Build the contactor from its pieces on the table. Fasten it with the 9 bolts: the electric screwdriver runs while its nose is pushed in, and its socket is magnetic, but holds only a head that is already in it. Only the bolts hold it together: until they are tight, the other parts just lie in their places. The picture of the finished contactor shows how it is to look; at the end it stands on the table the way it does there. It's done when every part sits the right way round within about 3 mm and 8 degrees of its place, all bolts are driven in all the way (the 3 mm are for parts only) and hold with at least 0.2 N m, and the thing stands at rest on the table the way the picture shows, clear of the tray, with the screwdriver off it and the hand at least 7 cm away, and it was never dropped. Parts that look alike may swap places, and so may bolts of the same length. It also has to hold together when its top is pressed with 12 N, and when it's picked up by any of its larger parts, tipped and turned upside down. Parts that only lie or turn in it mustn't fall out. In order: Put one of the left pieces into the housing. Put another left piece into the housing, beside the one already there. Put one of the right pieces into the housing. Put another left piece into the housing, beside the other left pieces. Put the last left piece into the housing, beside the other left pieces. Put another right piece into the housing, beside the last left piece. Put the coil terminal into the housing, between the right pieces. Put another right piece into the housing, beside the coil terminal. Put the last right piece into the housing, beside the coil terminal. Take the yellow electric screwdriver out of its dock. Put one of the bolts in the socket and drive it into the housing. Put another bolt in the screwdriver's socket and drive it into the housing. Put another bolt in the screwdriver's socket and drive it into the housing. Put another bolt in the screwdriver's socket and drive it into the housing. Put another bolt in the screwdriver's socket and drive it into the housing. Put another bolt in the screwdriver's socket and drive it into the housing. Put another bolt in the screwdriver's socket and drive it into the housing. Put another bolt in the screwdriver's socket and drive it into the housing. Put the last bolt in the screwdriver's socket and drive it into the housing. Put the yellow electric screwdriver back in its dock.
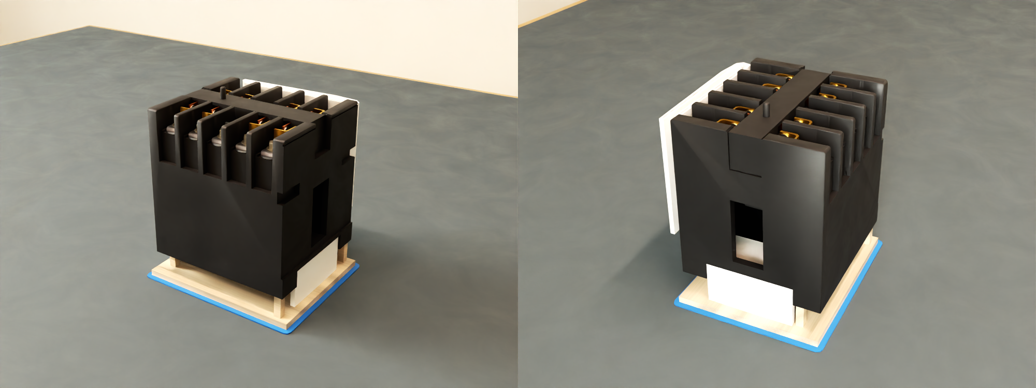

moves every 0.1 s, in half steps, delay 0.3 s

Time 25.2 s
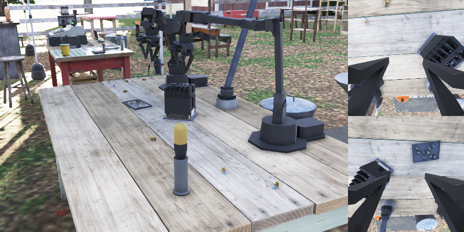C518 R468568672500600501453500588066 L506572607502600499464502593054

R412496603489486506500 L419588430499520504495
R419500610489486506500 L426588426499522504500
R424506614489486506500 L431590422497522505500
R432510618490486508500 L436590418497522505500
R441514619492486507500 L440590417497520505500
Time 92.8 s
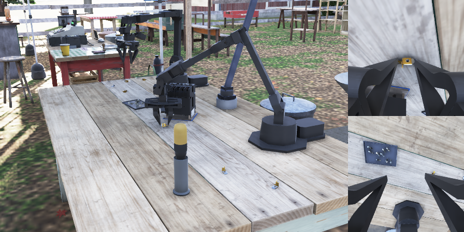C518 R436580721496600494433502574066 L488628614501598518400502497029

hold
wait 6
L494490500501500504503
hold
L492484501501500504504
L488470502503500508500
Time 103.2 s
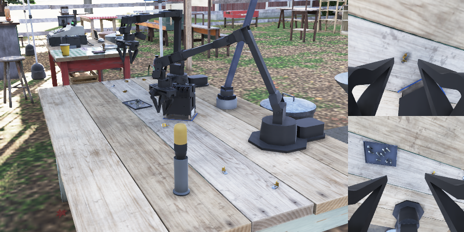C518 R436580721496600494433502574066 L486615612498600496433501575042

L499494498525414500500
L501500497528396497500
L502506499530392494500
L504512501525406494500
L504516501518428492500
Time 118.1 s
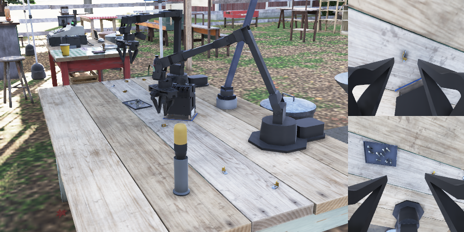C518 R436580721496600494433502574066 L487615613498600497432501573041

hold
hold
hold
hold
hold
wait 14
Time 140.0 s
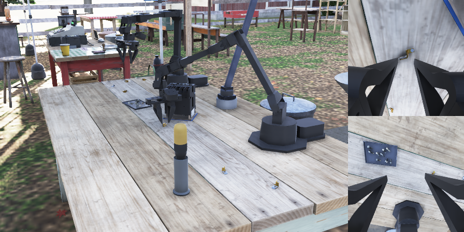C518 R436580721496600494433502574066 L489625612505599485588502548028

hold
hold
hold
hold
hold
R497486497
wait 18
L485460507
L485450507
L487436506506502511500
L485412507508504512500
L481392506511510513497
L477378506516522511507
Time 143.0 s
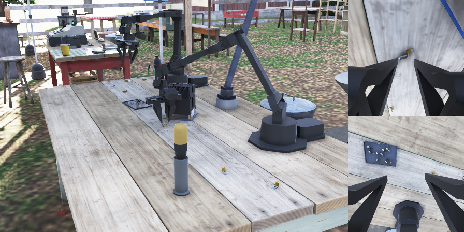C518 R436580721496600494433502574066 L489624612505599486588502548028

L474380505520536508504
L475406500523554499500
L478436499524568490505
L480460498528578484500
L482484498531584479500
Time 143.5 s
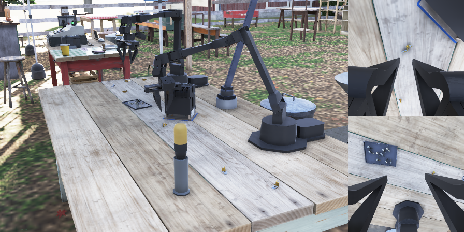C518 R436580721496600494433502574066 L488610613504600493595499530022

L484502497535586478500
L484512497539586478497
L487522498542582480507
L487532498542576482500
L489540498537562485500
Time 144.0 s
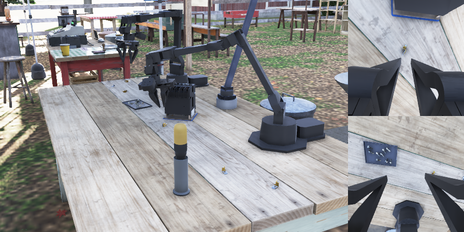C518 R436580721496600494433502574066 L486609612520598506594483470014

L491546497531546492500
L495540497520526496500
L497528499512512498500
L498514501
hold
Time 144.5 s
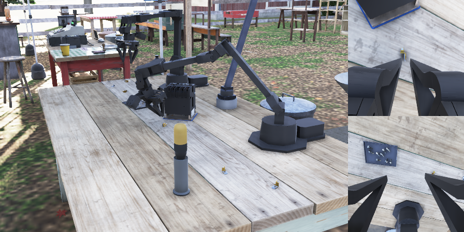C518 R436580721496600494433502574066 L486620611536592516570484431014

hold
hold
hold
hold
hold
hold
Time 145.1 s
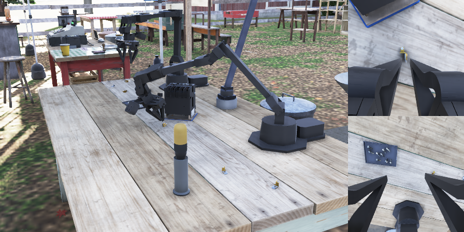C518 R436580721496600494433502574066 L486623611537591517569485429014

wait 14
L496488499
L496480501502498506500
L495470504503496508500
L496472506503494509500
L497476505503492509500
L497482505505494509500
L499490504
R499486498 L501492504504498505500
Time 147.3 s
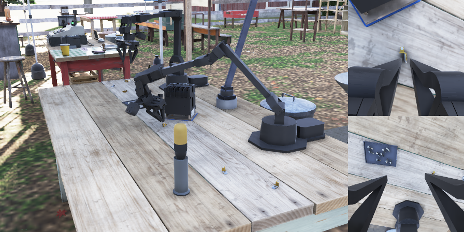C518 R436580721496600494433502574066 L486624611537591518571485431014

L501492502
L499488503503500503500
hold
hold
hold
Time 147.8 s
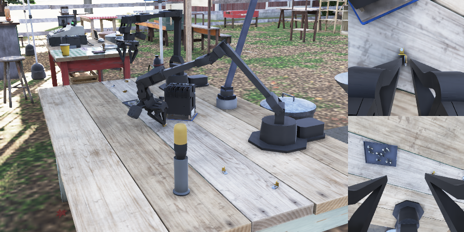C518 R436580721496600494433502574066 L487627612536591519572486432014

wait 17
L494482502504500505486
hold
hold
L496480501501500504500
hold
hold
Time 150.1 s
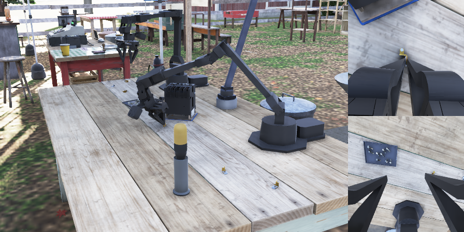C518 R436580721496600494433502574066 L487627612536591520572486432003

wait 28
L494480502
hold
hold
hold
hold
hold
hold
hold
hold
hold
hold
hold
hold
hold
hold
hold
hold
hold
hold
hold
hold
hold
hold
hold
L492476503502500506500
L490460501503500508500
L483442499504498511500
L474426492503492516500
L458416481505484521500
L436430460506474525500
L424458443506466525500
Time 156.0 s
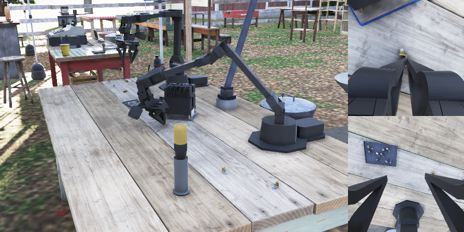C518 R436580721496600494433502574066 L488626612537591520572486432003

L428490438505466521500
L443510443503470516500
L461518465
L478518484502492506514
L489510498501496504505
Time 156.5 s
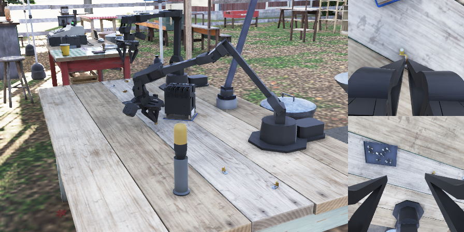C518 R436579721496600494433502574066 L478623602523594527584495446003

L492498503501498504506
hold
hold
hold
hold
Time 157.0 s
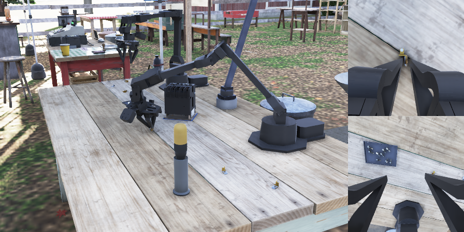C518 R436579721496600494433502574066 L476627600520594527586496449013

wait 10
L491470499502500506500
L484448495501498510500
L482428496499492509500
L478412497492482509500
L477404499484462508500
L479408505475442502503
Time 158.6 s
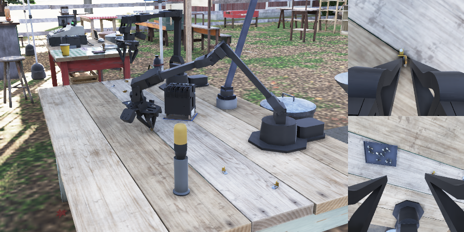C518 R436579721496600494433502574066 L476626600521594527586495450013

L482428515468424498500
L486450522463414496497
L487466525459408497500
L489476525458404500500
L489482523456402502500
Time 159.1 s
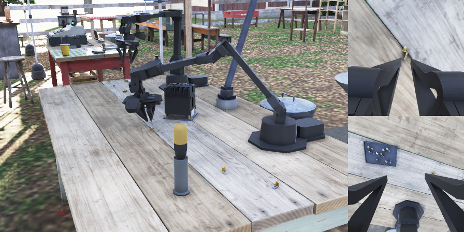C518 R436579721496600494433502574066 L474619599518597517598483491015

L490490520458400506500
L490494520459404510500
L490498520461410511500
L491498518468428513500
L492496515477446512500
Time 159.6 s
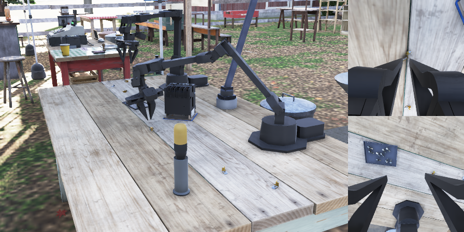C518 R436579721496600494433502574066 L474619603515599498578489561012

L491492510486468509500
hold
hold
L491480503500498506500
hold
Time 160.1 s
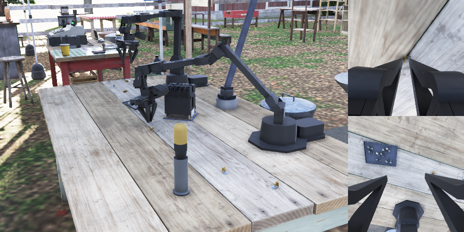C518 R436579721496600494433502574066 L474622605515598487551504586012

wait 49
L489480506501498504500
L487480504500496500500
L483482506497494492500
L482484504494490483500
L488486502494488477500
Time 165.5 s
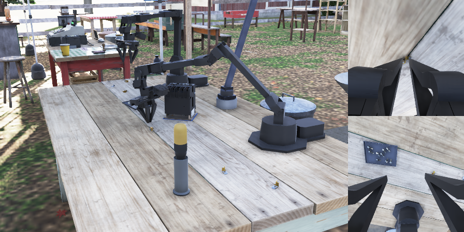C518 R436579721496600494433502574066 L474622605516598486550504586012

L496488499495488479500
L501488496495492485500
L499486496498494494500
hold
L493480498
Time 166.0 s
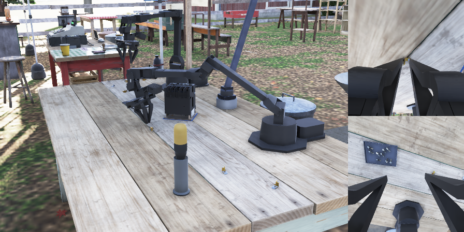C518 R436579721496600494433502574066 L473623605531593483546501589012

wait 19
L494474500
L492464501501498510500
L494462500
L493470498
L495470497501500510500
L495476497
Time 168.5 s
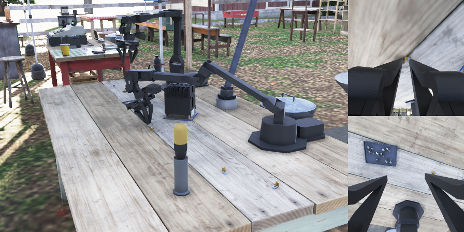C518 R436579721496600494433502574066 L473624605533593483545501589012

L497476497501500510500
L495472497
hold
hold
hold
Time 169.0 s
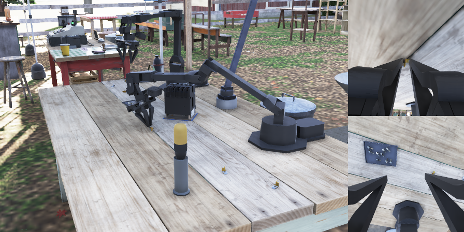C518 R436579721496600494433502574066 L474626605533593482545501589012

L492460501
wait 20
L490460501503498509500
L492460501
L491464499505498509500
L493464498
hold
